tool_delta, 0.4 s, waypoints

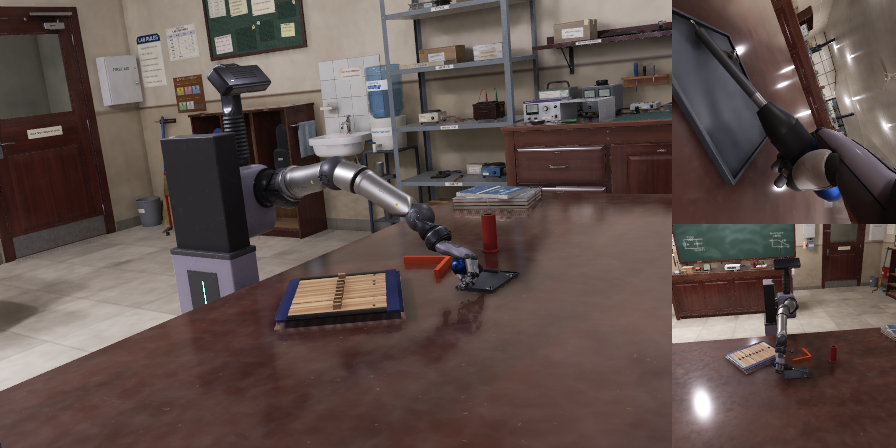R 244 508 1579, -3 94 -34, 81 -17 -56, 0, tips 12 50 97, 18 40 99, 4 30 99, -9 38 95. Base. Camera 526, -2 20 98, 99 11 0

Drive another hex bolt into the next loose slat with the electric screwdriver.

R504500498500500500500t509513493i499498500m500498499r500500500 B500500500
